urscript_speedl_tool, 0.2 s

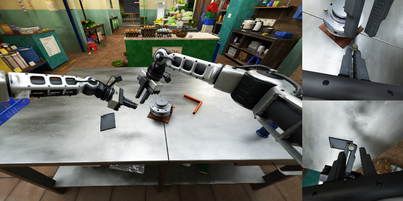R -51 322 398, -47 88 -9, 58 24 -78, 28. L -84 365 394, 76 64 14, 18 1 -98, 5. Base. Head 0 40. Camera 492, 0 64 77, 100 0 0

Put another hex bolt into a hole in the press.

speedl(in_tool([0.006, -0.003, 0.042, 0.00, -0.03, -0.16]), a=5) # right
rq_move(208) # right
speedl(in_tool([0.000, 0.000, 0.000, 0.00, 0.00, 0.00]), a=5) # left
rq_move(255) # left
set_base([0.000, 0.000, 0.00])
set_head([0.00, 0.00])
